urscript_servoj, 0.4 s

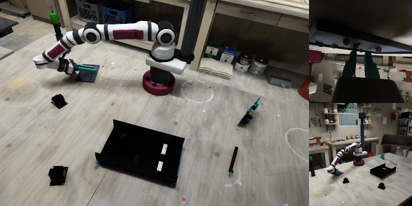R joints 63 86 41 -82 142 -78, 68 -361 781, -72 51 -47, -58 -81 0, 13. Camera 760 214 1432, -67 -20 -72, -36 93 8
servoj([1.1059, 1.5019, 0.7192, -1.4230, 2.4775, -1.3657])
rq_move(213)

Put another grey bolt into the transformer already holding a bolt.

servoj([1.1082, 1.4955, 0.7480, -1.3887, 2.4328, -1.3242])
